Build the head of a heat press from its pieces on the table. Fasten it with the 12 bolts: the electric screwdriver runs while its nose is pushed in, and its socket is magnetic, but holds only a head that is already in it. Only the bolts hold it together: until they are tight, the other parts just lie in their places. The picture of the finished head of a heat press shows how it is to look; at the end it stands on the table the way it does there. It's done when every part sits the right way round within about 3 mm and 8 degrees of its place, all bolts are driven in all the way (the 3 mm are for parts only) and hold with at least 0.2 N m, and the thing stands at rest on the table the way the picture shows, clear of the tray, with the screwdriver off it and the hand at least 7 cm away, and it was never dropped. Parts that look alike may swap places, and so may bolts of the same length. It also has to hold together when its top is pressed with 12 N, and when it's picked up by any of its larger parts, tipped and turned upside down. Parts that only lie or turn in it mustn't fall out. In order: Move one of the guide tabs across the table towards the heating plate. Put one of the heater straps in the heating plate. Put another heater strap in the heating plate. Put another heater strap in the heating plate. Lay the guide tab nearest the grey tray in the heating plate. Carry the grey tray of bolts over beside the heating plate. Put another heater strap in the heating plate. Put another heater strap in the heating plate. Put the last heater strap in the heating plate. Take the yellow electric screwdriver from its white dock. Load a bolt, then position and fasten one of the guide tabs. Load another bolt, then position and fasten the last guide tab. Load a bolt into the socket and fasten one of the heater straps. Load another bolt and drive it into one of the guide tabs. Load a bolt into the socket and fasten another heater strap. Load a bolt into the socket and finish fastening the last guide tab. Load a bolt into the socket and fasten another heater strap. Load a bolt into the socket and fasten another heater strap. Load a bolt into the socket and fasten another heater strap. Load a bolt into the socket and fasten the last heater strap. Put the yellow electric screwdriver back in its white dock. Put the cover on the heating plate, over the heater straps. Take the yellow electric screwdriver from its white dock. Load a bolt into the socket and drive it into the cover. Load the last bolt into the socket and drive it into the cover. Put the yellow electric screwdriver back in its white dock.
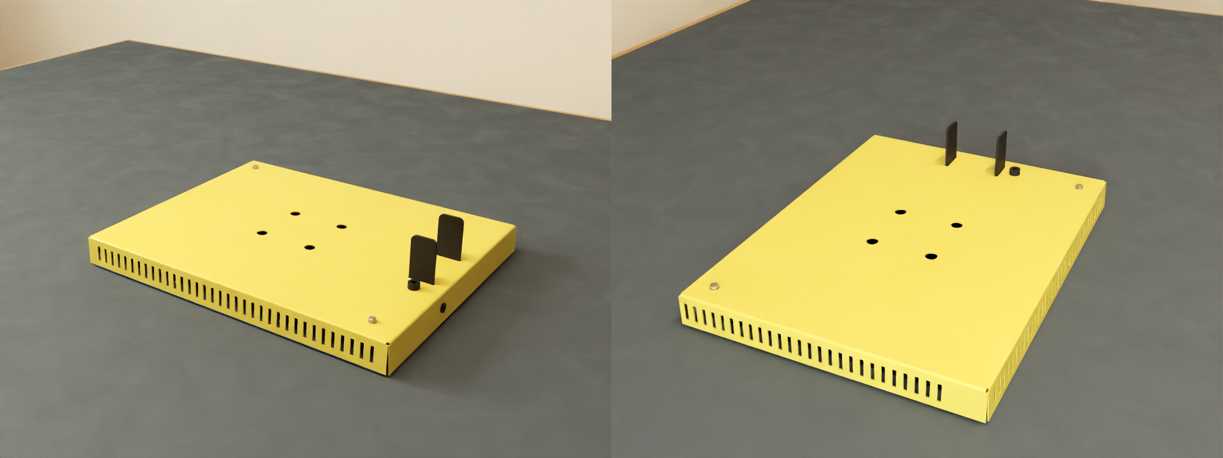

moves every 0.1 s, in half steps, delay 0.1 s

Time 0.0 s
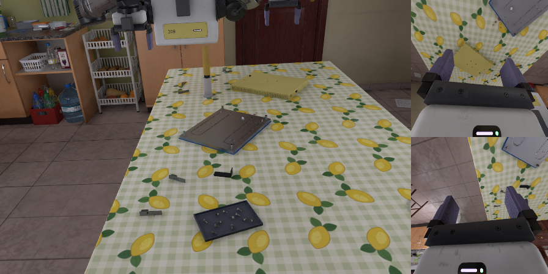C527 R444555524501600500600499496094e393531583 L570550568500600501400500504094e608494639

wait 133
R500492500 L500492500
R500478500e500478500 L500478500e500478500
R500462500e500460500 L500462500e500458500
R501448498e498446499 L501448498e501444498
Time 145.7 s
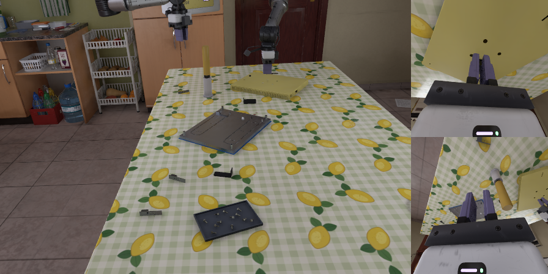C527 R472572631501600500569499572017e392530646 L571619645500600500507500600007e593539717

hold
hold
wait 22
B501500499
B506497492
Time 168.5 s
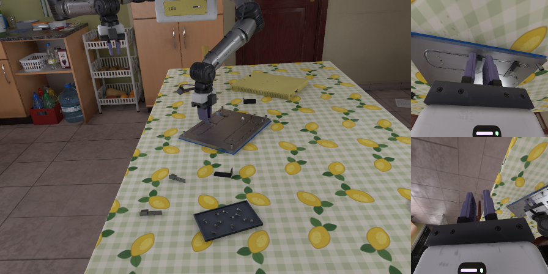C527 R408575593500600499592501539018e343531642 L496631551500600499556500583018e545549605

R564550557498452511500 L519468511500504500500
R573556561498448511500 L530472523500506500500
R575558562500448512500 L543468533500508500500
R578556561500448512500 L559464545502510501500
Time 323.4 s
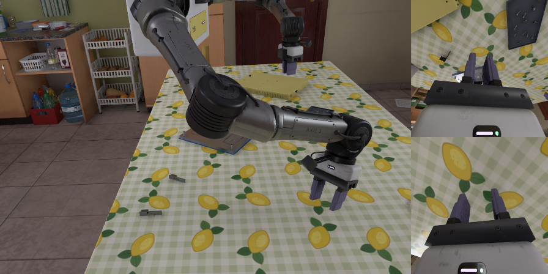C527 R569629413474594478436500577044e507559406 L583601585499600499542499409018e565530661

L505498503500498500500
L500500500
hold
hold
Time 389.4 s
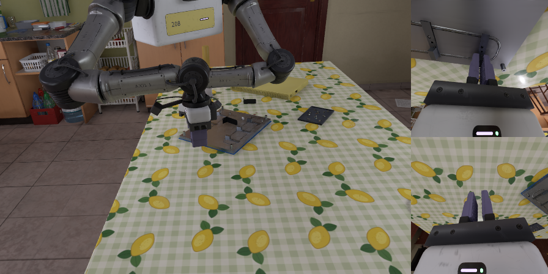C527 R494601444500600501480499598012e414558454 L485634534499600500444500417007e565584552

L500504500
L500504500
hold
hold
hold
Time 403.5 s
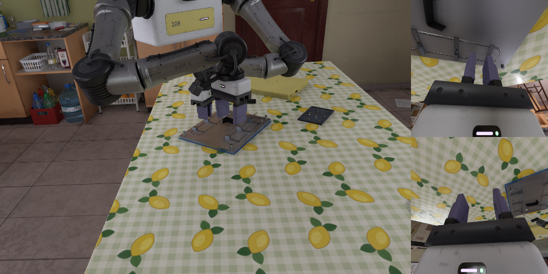C527 R517588455499600500430499572050e436556450 L499623535499600500447499415018e576578554

R539460582500452500500e553458490 L602474513500492500500
R527462594500452500500e550458491 L602474513502492501500
R518462605503450499500e551456493 L603474515500492500500
R511462614502452501500e556454496 L602474513501492498500
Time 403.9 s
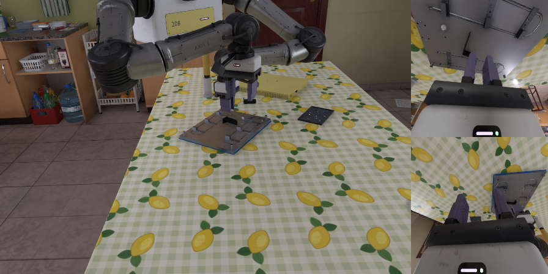C527 R525580473499600500410500543050e448548448 L520617538499600500452499412018e594569566

R506460618500454500500e563452503 L601474510501494498500
R500464612500460500500e562452505 L601476507500494500500
R497470598502466501500 L600474509500492500500
R496480572502476501500 L601474510500492500500
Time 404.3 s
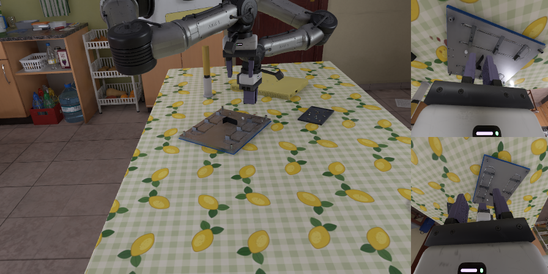C527 R526572496500600499401500513050e460538448 L541612540499600500456499410018e609557582

R495488546503486499500 L601472510500492500500
R498494522503494499500 L603474511500492500500
L605474512501492498500
L603474511501492498500
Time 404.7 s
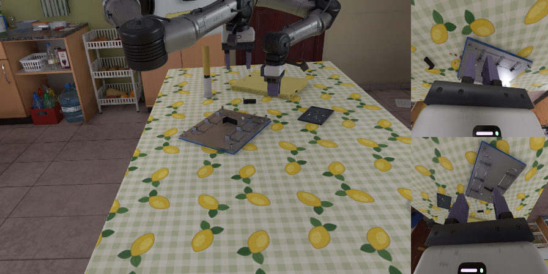C527 R525570505500600500400500503050e467536450 L563606543499600500461499408018e617547600

R500500500 L597476510500494500500e512454566
L584480509500494500500
L568486508
L546490505500496500500
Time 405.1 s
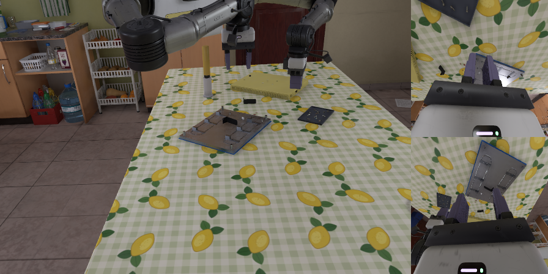C527 R525570505500600501400500503050e467536450 L580602545499600500465500406018e619538614

L530494504
L515498502
hold
L501500498
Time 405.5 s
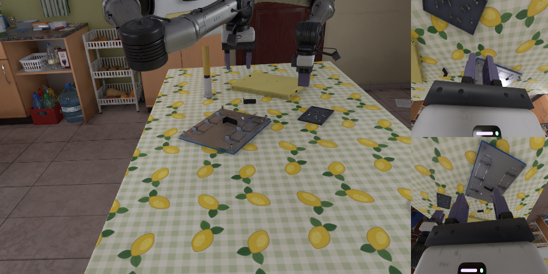C527 R525570505500600501400500503050e467536450 L588601545499600500467500406018e619536618

hold
hold
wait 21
B497502499
B492506496
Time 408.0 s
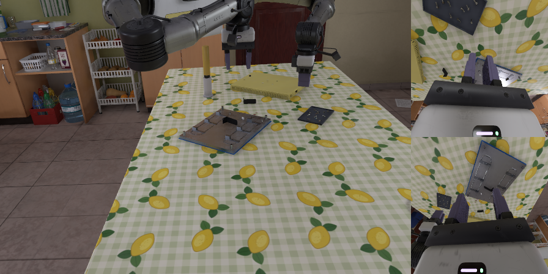C527 R525570505500600501400500503050e467536450 L588600545499600500467500406018e619536618

B486511493
B479516490
B472521487
B467526484
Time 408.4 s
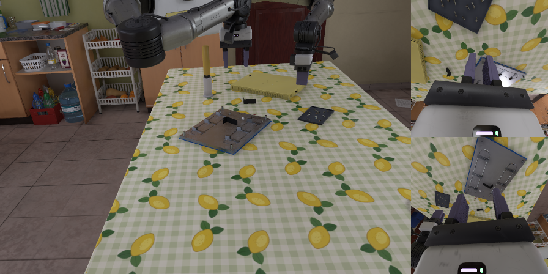C527 R523570512500600500400500506050e465536457 L587600551499600500465500406018e620536622

B461530482
B456532479
B451534477
B447536476
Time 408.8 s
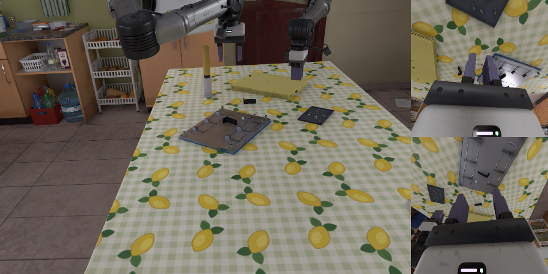C527 R519570531500600501401500511050e458536477 L585600566499600500460500409018e622536634

B443538475
L501500503 B440538473
B438538472
B436537472
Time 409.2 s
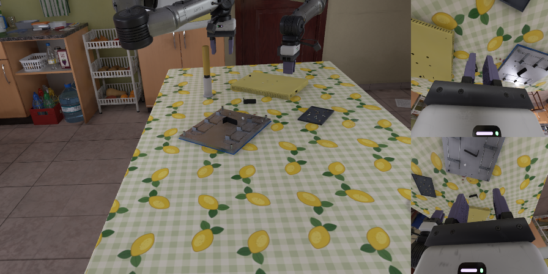C527 R514570553500600501402500518050e449536507 L582600584499600500454500411018e623536652

B435536472
B435534473
B437532473
B438530474
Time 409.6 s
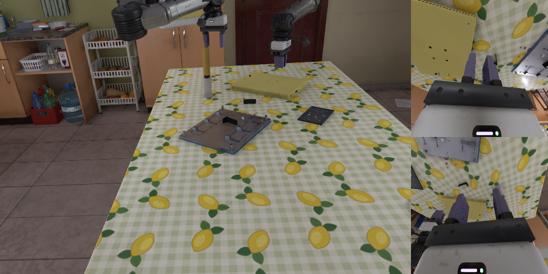C527 R507570585500600501404500526050e439536540 L577600609499600500446500416018e625536671

B441527475
B445523478
B450520479
B455518482
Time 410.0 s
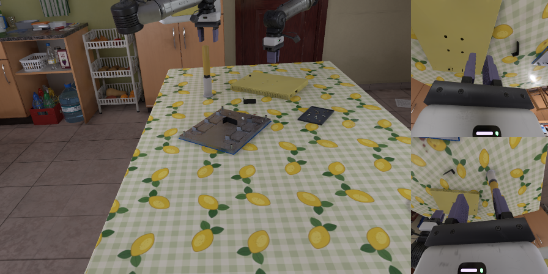C527 R502570607500600501405500532050e430536571 L573601627499600500441500420018e625536687

B461515484
B467512487
B474509489
B482506492
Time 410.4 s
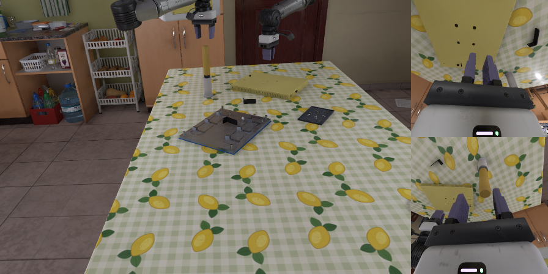C527 R497570625500600501407500537050e424536591 L570601642499600500437500423018e625536698

B490503496
hold
hold
hold
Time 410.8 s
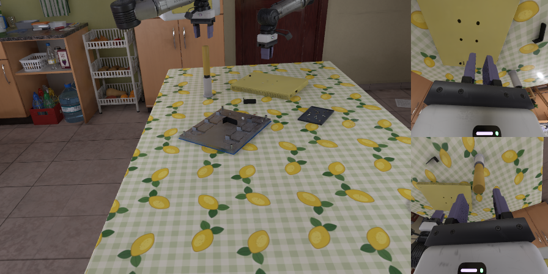C527 R496570629500600501408500538050e423536597 L569601644499600500436500423018e624536701

hold
hold
hold
hold
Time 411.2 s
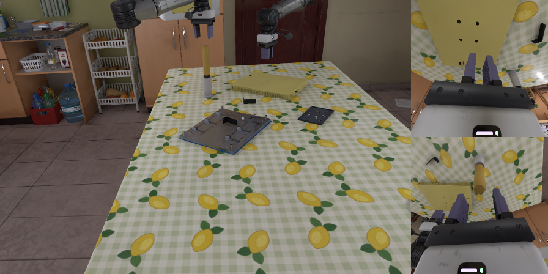C527 R496570628500600501408500538050e423536597 L569600644499600500436500423018e624536701

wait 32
R500504500
R499510502
R501522503
R503538507
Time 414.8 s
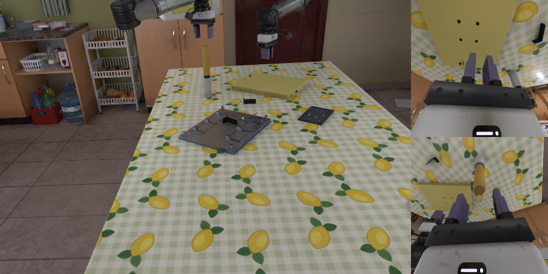C527 R496570628500600501408500538050e423537597 L569600644499600500436500423018e624536701

R505550508
R503552507
R501552503
R500552500
